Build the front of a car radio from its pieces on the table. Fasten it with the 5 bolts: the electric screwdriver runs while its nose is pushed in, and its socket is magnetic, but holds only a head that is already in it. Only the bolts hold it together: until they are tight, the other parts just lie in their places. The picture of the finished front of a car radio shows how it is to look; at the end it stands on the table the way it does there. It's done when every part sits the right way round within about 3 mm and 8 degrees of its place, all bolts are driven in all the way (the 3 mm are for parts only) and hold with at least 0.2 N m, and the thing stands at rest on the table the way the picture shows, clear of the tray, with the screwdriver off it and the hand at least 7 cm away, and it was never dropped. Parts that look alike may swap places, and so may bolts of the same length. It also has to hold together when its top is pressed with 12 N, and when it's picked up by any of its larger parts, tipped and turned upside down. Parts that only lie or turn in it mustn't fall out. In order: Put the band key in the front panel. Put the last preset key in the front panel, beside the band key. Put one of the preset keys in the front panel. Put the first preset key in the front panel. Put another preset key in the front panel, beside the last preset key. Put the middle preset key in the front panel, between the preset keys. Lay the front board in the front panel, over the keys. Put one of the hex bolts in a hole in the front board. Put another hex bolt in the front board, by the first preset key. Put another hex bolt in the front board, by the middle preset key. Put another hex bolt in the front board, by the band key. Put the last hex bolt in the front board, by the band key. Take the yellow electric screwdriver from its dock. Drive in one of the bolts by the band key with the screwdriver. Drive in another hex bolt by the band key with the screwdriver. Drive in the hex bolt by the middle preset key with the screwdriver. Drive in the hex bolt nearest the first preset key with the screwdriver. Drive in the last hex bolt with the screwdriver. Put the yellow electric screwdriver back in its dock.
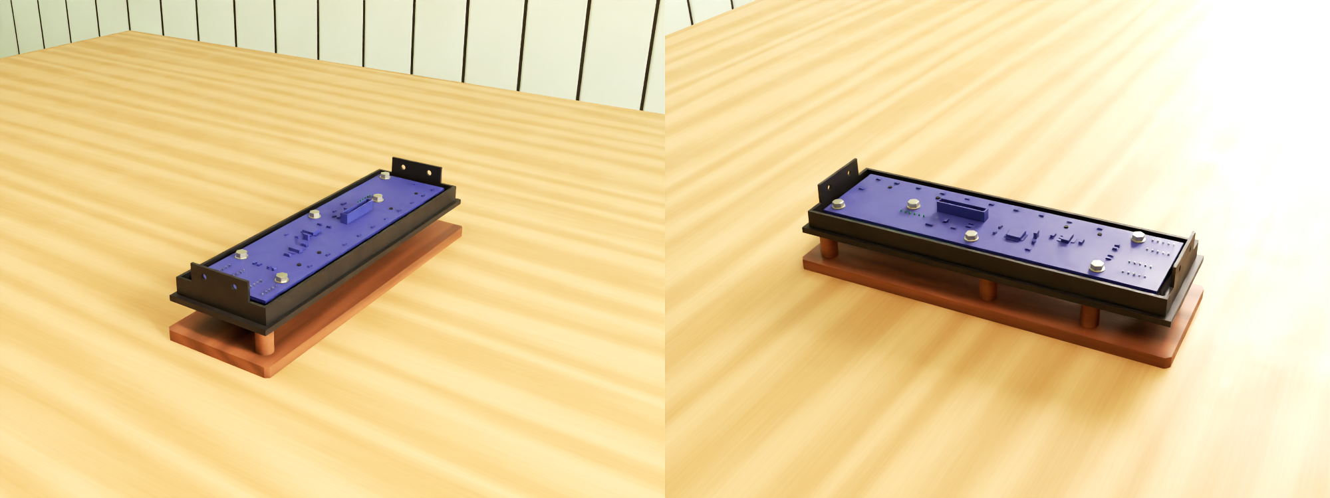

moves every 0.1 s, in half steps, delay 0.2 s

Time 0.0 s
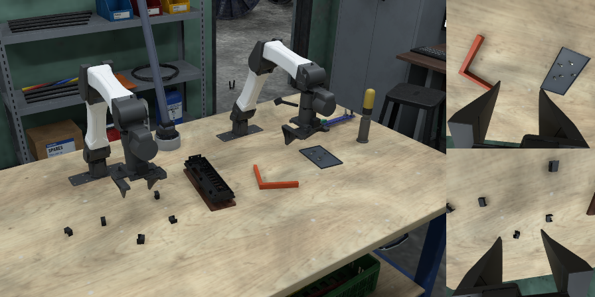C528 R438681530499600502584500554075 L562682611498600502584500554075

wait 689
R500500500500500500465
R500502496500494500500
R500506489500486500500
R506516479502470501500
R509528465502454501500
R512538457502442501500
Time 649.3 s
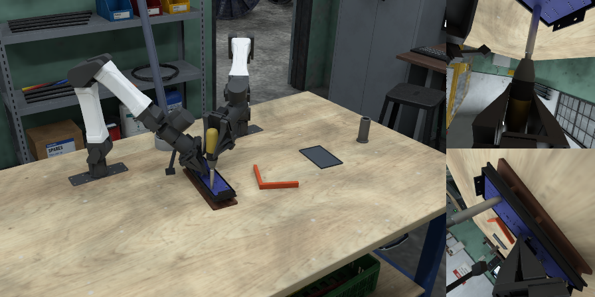C528 R486702574562578503423561517000 L488665557445536424582503442036

hold
hold
hold
hold
hold
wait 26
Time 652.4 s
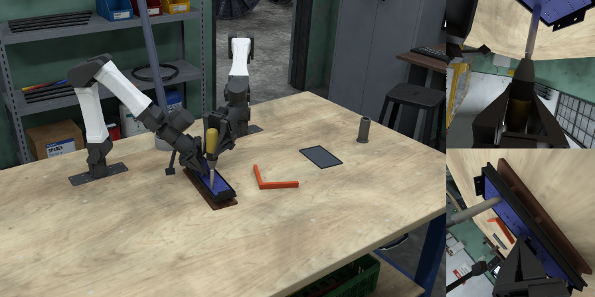C528 R486702574562578503423561517000 L488666557445536424582503442036

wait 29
L511626555548496492500
L508596541536498494500
L507564526525498497500
L501532513512500496500
L502496501501500498500
L499458491487500500500
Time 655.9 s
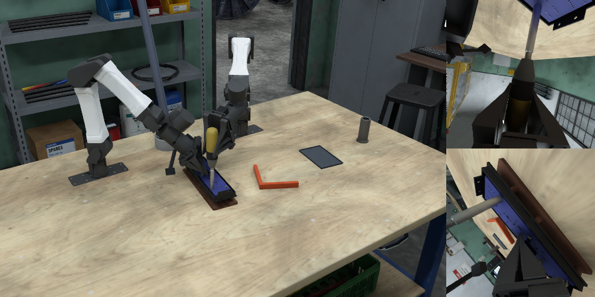C528 R486702574562578503423561517000 L488664557445535424581502442036

L495428485478502500500
L498414482
L496402483
L495396485
L499398487
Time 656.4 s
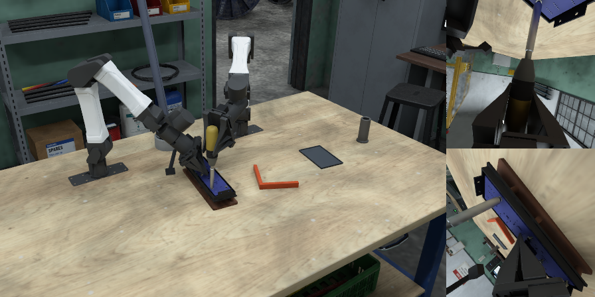C528 R486702574562578503423561517000 L488660556445535424581502442036

L491398495
L487398500474500501500
L491406496
R429572518512502537500
R446556514509502527500
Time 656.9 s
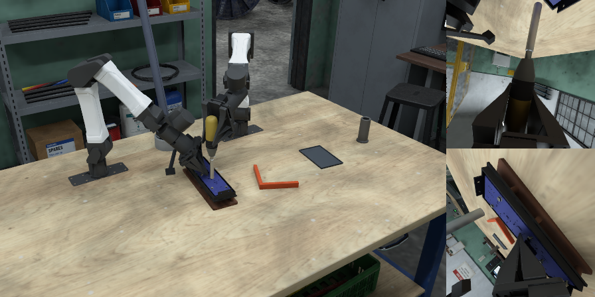C528 R486702574562578503423561517000 L488654558446536424582502443036

R465536508506502517500
R482518502503502510500
R494502500499500502500
R496494499
R494486498497502501500 L491426496
R493472506493506502500 L478422518471498502500
R494464521484510498500 L464424544469494503500
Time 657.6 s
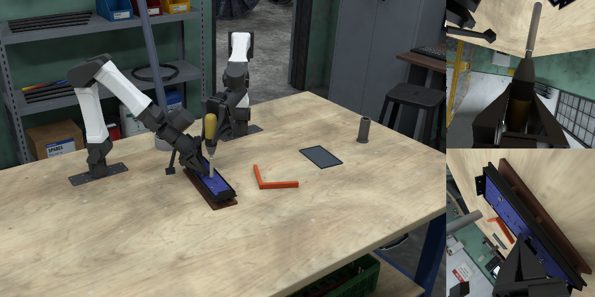C528 R487701575563578503423561517000 L487653558446535424582502443036

R489464541472514496500 L454436564466492504500
R478474552463520495500 L458448567468492505500
R461488558460524492500 L471460555470492506500
R452500554464524488500 L482464536471494508500
R454512543470518489500 L489460513
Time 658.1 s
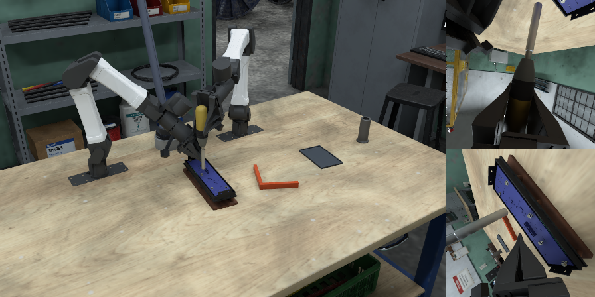C528 R484694582565574481427567512000 L480653573451531418585497448036

R466518528478514490500 L493450497
R480528514489508496500
R490526505
R494522500
R491522496
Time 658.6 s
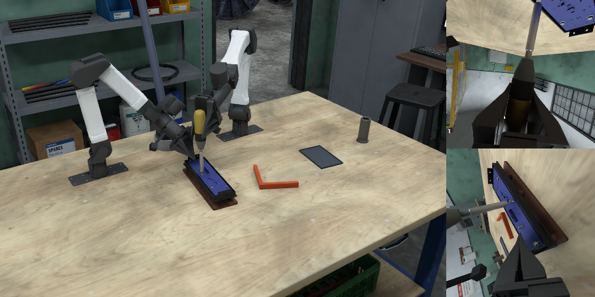C528 R476697591568562461435575507000 L479659578453530417586497450036

R481534499501498513500
R470550501502496522500
R459564506506494530500
R451574505506494534500
R450576507
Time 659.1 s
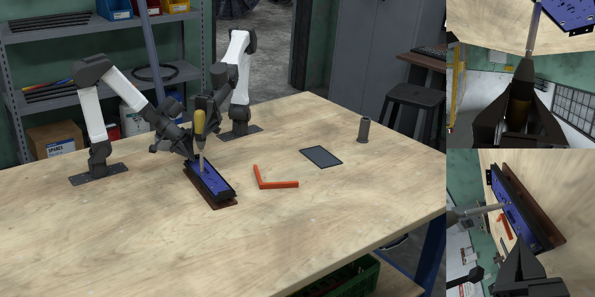C528 R476698590568561460436576507000 L479659578453530417586497450036

hold
hold
R450576507507494537500
hold
R452574510
hold
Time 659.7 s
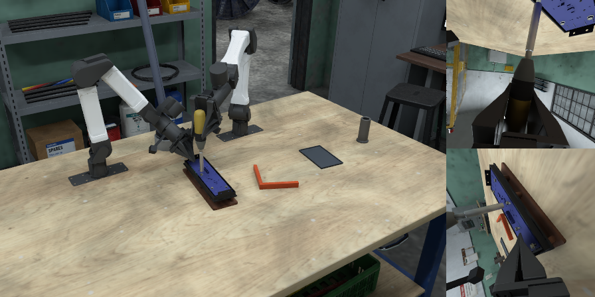C528 R476698590568562459435576508000 L479659578453530417586497450036

hold
R452576508506492534500
hold
hold
hold
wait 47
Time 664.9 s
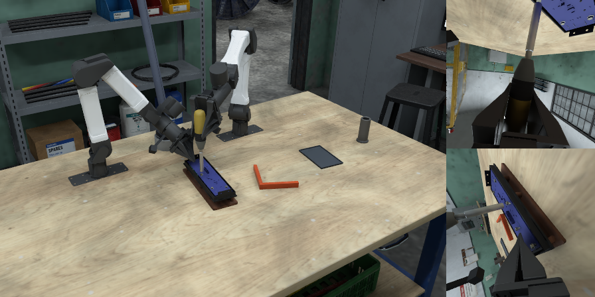C528 R476698590568561459436576508000 L479659578453530417586497450036

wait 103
L496426483
L493432485471500508500
L490438486
L497442484473500509500
L497444484476500508500
L496448483478500507500
L500454483482498504500
L500456483482498504500
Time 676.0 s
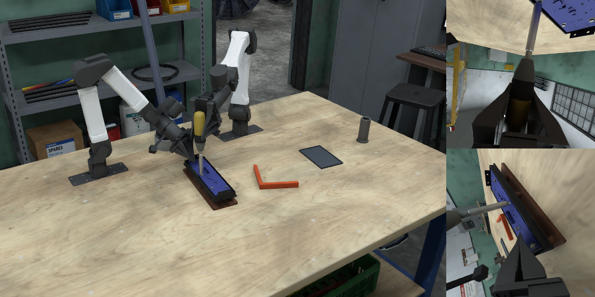C528 R476698590568561459436576508000 L479661578453529417587497450036

L503460482484498503500
L502466484484498503500
L502468484487498501500
L501468485487498501500
L501468485
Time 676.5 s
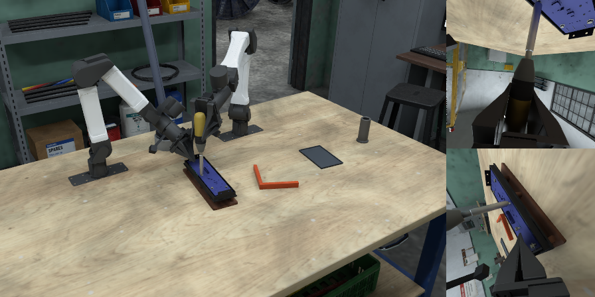C528 R476698590568561459436576508000 L480662577454529416587496451036

hold
hold
hold
hold
hold
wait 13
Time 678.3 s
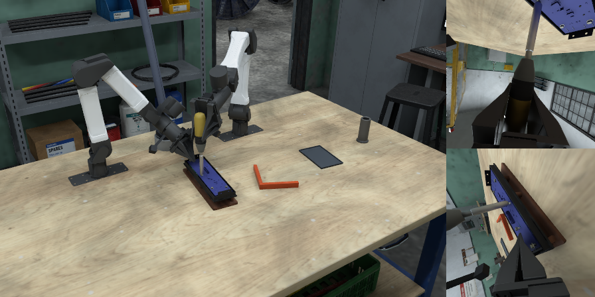C528 R476698590568561459436576508000 L479662577454529416587496451036

hold
hold
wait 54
L506472479492498503500
L510478467500498504500
L513482460508500507500
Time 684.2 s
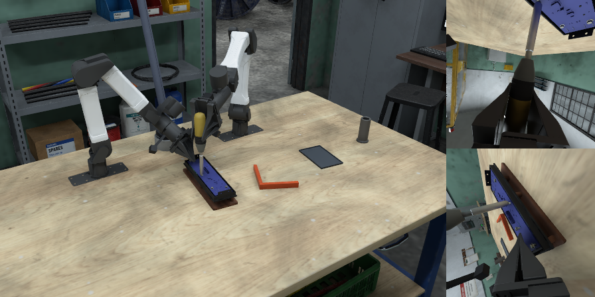C528 R476698590568561459436576508000 L479662577454529416587497451036

L516484457512500509500
L518486458514500509500
L519488460515500510500
L518506475516498504500
L517534496518496498500
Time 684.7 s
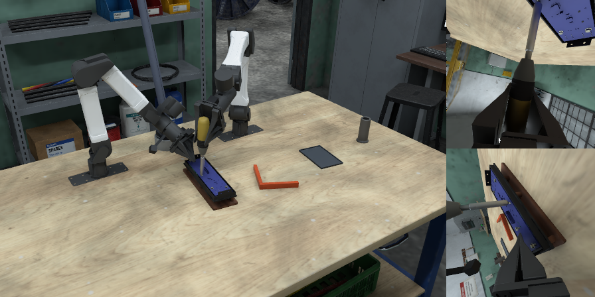C528 R476698590568561459436576508000 L482663572450540423586512450036

L515562516522496491500
L520590533533496487500
L521602540537496486500
L523604541
L518606548532498484500
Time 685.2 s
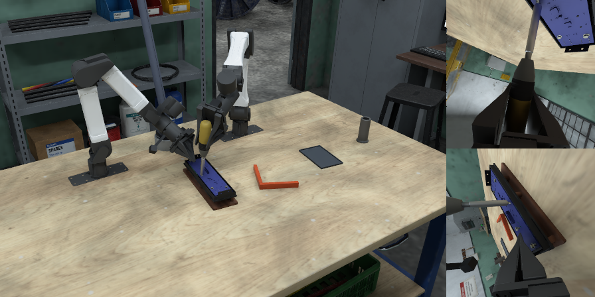C528 R476698590568561459436576508000 L483665570449544426586517451036

L511610562527498478500
L509612574524498475500
L504620581525500473500
L507624577531500475500
L513626569
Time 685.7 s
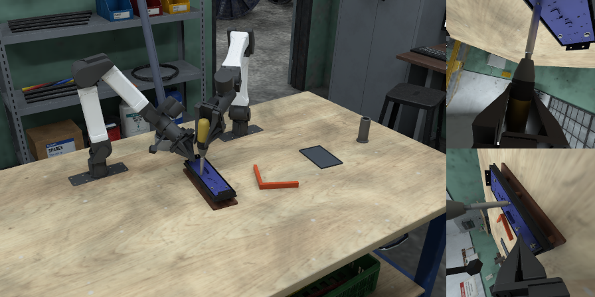C528 R476698590568561459436576508000 L481664573451539422586509450036

L517630562
hold
L520630559
hold
L516630559
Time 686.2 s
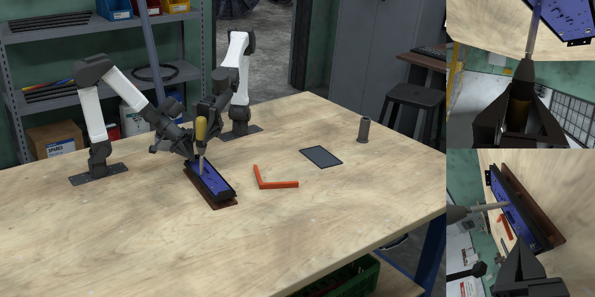C528 R476698590568561459436576508000 L480664575452536420587504450036

hold
L520630559
L520632561
hold
hold
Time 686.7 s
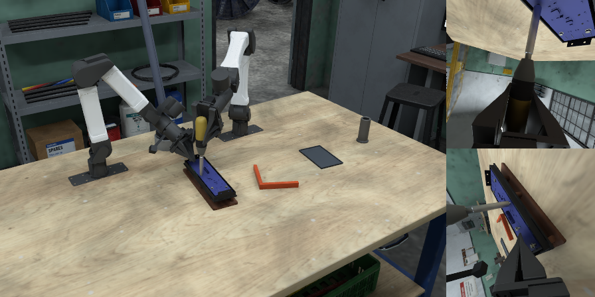C528 R476698590568561459436576508000 L480665576452536420587503450036

L520632559551498483500
L520634561
hold
hold
hold
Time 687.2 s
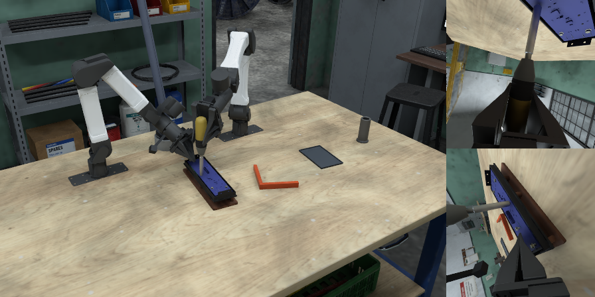C528 R476698590568561459436576508000 L479665576452536420586503450036

L522634562
hold
L517636562
hold
hold
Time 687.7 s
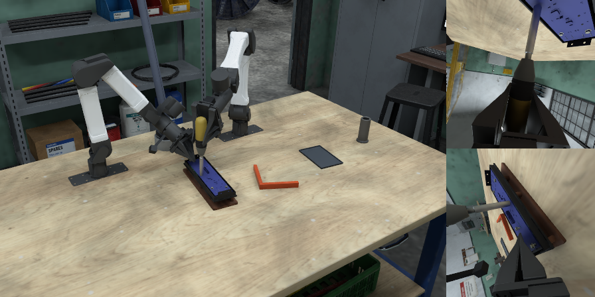C528 R476698590568561459436576508000 L479665576452536420587503450036

L522636562
L522636562553498484500
hold
L517636562
L520636561
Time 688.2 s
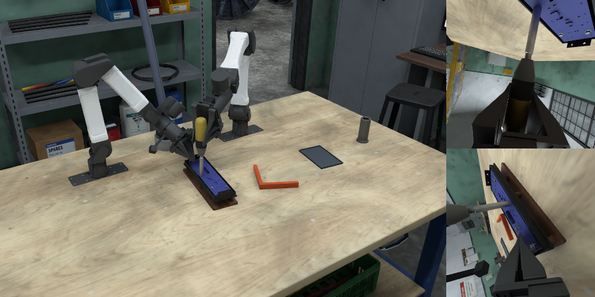C528 R476698590568561459436576508000 L479665576452536420587503450036

L522636562
L519636563
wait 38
L517616551544498486500
L513586535531498490500
L507554520520500493500
L502520507508500497500
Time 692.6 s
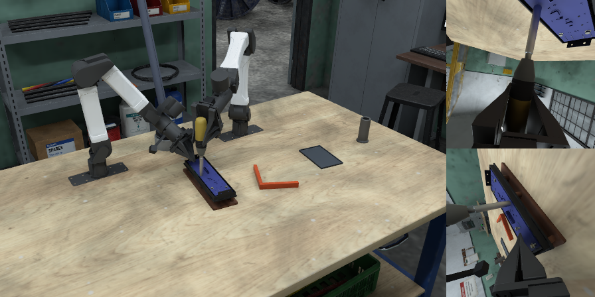C528 R476698590568561459436576508000 L480665576453535419587503450036

L500482494494500500500
L496442483482500502500
L494422481477500504500
L496410482
L496398483
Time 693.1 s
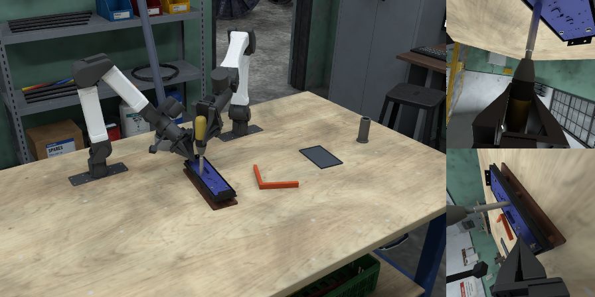C528 R476698590568561459436576508000 L479663576452534419587502450036

L494392487
L495390492474502505500
L491394496475506503500
L489404507474512501500
L483418522475518499500
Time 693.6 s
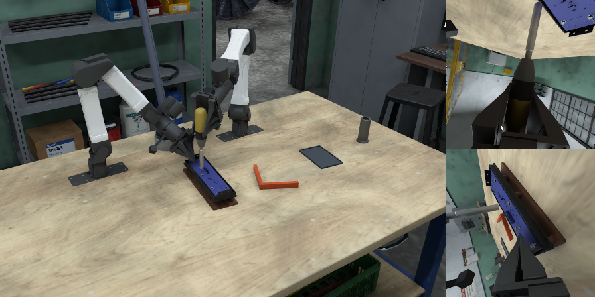C528 R477698590568561459436576508000 L480656576452535420586503450036

L477436538474524496500
L473450548472530496500
L474464546474530496500
L479472533475524499500
L484472515476514502500
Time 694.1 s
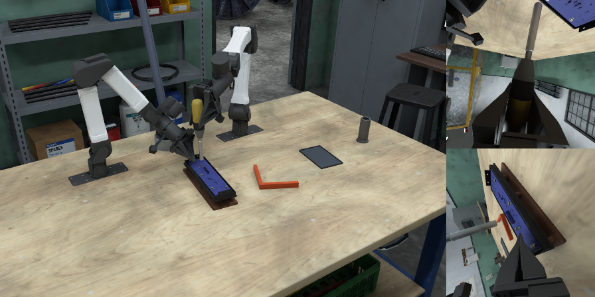C528 R477698590568561460436576508000 L476654588439536429575495434036

L487466500477508504500
L489454489
hold
hold
hold
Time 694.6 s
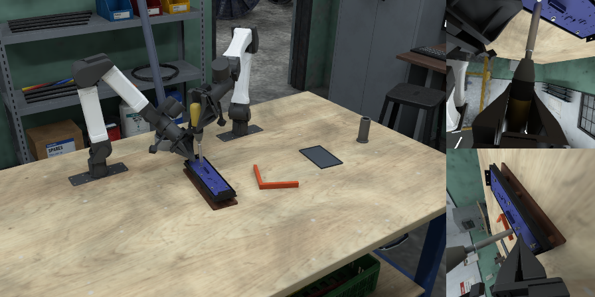C528 R477698590568561460436576508000 L475659592436537433570494429036

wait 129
L493444485
L493452485
L491456484
L493454485
L496454483
L501462485480502503500
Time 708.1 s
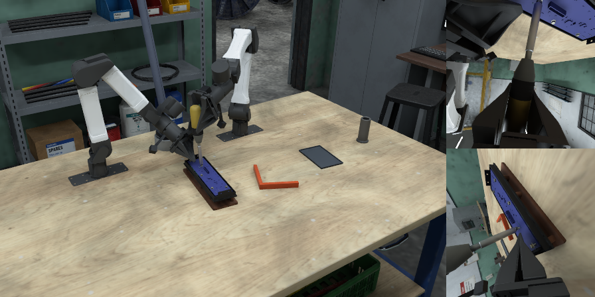C528 R477698591568561460436576508000 L475661592436537433571494429036

L505468487482500502500
L507476488485498501500
L509480486487498500500
L512486485488496498500
L512490485489496496500
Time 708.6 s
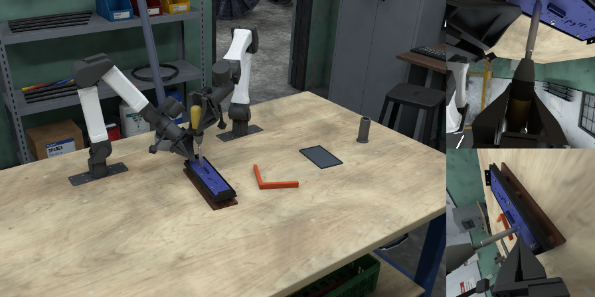C528 R477698591568561460436576508000 L475662592436536433570493429036

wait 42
L512490485
hold
hold
hold
hold
hold
hold
hold
hold
hold
hold
hold
hold
hold
hold
hold
hold
hold
hold
hold
hold
hold
hold
hold
hold
hold
hold
L512490485491494496500
L519492479497494503500
L527494469504496512500
L535496464512496519500
L539498465515498523500
L536518479516498515500
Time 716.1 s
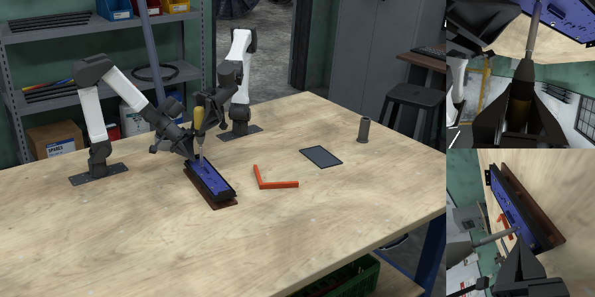C528 R477698591568561460436576508000 L478662590433535434571502429036

L527542497516496502500
L521564512522492493500
L521588523532492489500
L520598527535492487500
L520596527
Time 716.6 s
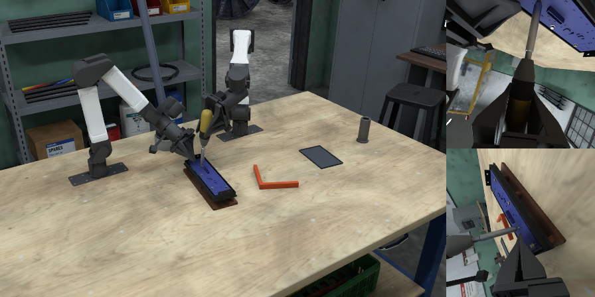C528 R477698590568561460436576508000 L482663588429534438569515430036

L516598536532492484500
L508598548529494479500
L504602557527494474500
L499606564530496473500
L505608560533496476500
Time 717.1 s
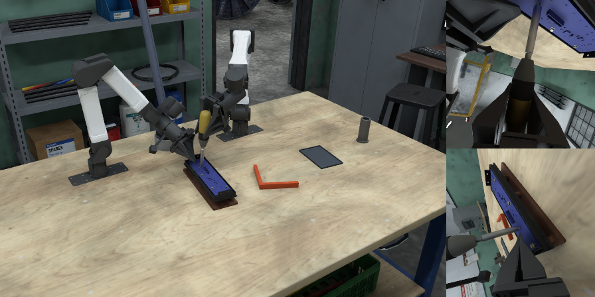C528 R477698591568561460436576508000 L480664589431535437570512429036

L512610554
hold
hold
L518610549545496487500
hold
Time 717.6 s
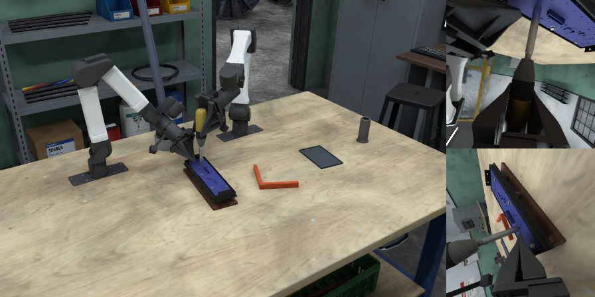C528 R477698591568561460436576508000 L478664591433535435571503429036

L515612551
hold
hold
hold
L518612549
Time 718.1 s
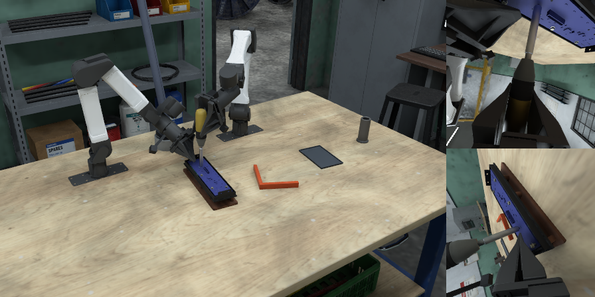C528 R477698591568561460436576508000 L478665592433535435570503429036

hold
L515612551
hold
L518614549
hold
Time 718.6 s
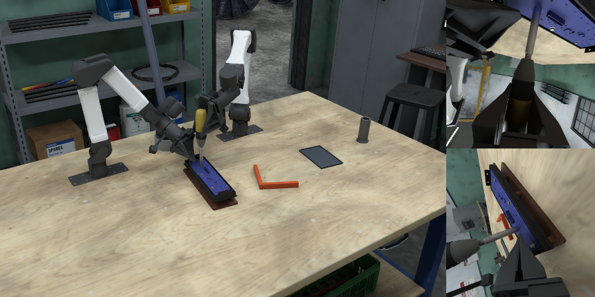C528 R477698591568561460436576508000 L477665592433535435570503429036

L517614551548496486500
hold
L520614550
hold
L517616551
